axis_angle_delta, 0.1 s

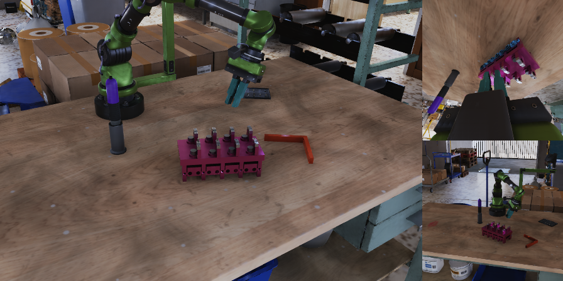R 434 168 164, -2 -37 -93, 87 46 -20, 11. Camera 1270 -463 631, -72 49 -49, 55 84 2

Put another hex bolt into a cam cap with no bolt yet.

position: -2.5 4.9 -0.5; rotation: 0.76 0.56 0.32 9.2
